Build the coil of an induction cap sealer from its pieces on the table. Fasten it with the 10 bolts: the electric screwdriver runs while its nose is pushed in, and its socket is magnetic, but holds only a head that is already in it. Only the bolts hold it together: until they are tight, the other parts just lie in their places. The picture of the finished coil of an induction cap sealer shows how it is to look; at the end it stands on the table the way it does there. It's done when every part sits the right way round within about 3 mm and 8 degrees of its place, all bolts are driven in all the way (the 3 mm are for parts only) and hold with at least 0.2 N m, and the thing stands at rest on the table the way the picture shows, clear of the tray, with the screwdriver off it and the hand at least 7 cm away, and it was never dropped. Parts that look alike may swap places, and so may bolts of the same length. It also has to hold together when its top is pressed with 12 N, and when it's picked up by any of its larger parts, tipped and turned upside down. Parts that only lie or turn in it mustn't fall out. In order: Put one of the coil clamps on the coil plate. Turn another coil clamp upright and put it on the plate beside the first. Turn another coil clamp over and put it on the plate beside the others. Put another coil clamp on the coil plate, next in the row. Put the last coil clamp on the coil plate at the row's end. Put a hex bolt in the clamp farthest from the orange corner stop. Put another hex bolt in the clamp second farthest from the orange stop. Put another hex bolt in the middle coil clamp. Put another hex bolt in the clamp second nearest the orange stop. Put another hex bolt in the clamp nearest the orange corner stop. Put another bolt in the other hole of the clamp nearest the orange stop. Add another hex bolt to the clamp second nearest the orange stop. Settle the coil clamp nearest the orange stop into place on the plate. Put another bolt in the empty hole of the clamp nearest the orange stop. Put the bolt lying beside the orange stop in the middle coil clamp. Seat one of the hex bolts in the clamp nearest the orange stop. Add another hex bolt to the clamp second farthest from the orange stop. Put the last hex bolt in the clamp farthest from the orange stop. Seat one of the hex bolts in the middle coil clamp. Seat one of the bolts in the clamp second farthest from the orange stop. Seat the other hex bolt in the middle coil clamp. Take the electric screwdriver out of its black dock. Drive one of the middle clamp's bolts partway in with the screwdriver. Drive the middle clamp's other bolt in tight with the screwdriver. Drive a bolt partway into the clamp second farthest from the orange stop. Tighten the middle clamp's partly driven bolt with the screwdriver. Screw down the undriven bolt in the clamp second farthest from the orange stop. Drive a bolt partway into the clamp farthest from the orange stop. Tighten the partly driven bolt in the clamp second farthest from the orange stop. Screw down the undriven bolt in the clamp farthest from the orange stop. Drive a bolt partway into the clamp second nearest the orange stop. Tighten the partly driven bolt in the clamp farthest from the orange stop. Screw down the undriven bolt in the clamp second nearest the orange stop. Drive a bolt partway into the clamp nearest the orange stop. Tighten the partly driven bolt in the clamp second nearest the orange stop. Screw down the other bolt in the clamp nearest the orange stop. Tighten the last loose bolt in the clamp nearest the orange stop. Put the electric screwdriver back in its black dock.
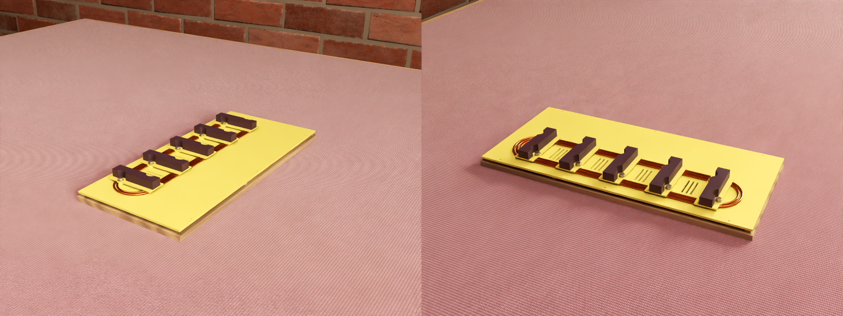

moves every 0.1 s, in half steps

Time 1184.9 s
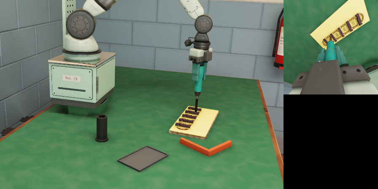C518 R563594609500600500427500432034e506478618

hold
hold
hold
hold
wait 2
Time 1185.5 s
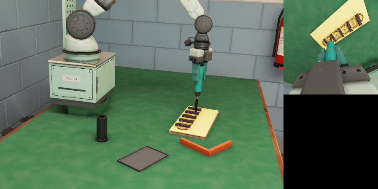C518 R563594609500600500427500432034e506478618

hold
R500496500
R500494500
R500492500
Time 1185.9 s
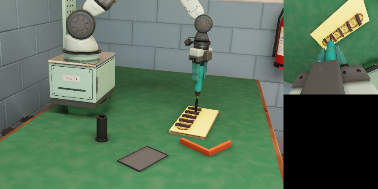C518 R563594609500600500427500432034e506478618

hold
R500494500
R500494500
R500494500
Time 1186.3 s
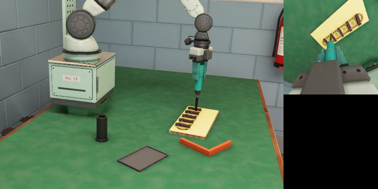C518 R563593609500600500427500432034e505477618

hold
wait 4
R502498498
R503498493
R506498491
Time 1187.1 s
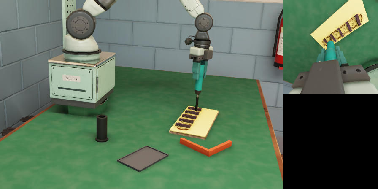C518 R563593609500600500427500432034e505477618

R508498488
R510498486
R506498489
hold
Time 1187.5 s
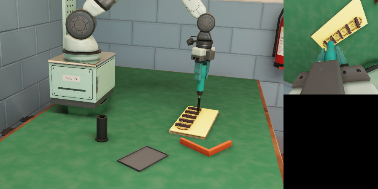C518 R565593606500600500427500432034e506478616

hold
hold
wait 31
R499498504
R496498511
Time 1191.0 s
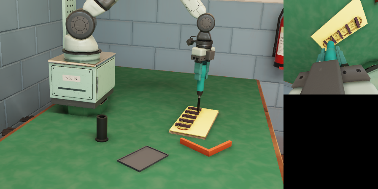C518 R565593607500600500427500432034e506478616

R493498516
R493498516
R496500511
R499504504
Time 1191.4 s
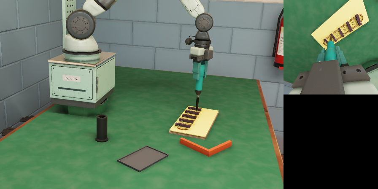C518 R563593609500600500427500432034e505477618

R500506500
R500504500
R500502500
hold
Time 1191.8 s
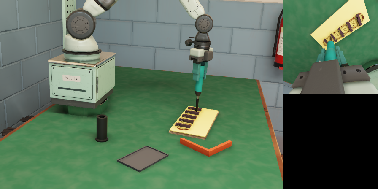C518 R563594609500600500427500432034e506478618

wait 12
R500500500
hold
hold
hold
hold
hold
hold
hold
R500500500
hold
hold
hold
hold
hold
hold
hold
hold
hold
R500500502
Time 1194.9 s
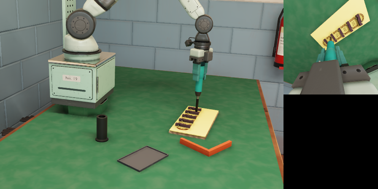C518 R563594609500600500427500432034e506478618

hold
hold
hold
hold
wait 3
